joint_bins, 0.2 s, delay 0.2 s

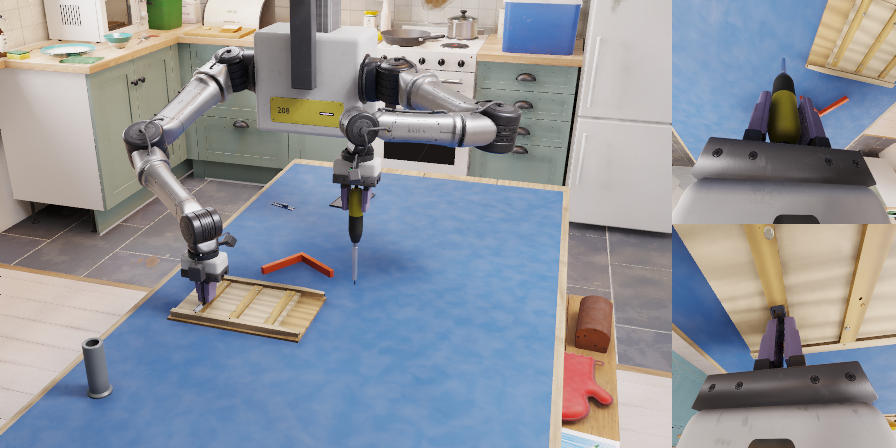R joints 70 18 -95 71 -104 74 -124, 579 -77 43, -1 0 -100, 0 100 0, 7. L joints 82 53 -79 115 85 -95 62, 480 250 270, 5 0 -100, 3 -100 1, 32. Torso joints 503. Base. Camera 1893 640 877, -87 -27 -41, -30 96 0

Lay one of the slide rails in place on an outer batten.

128 128 128 128 128 128 128 0 128 128 128 128 128 128 128 0 128 128 128 128
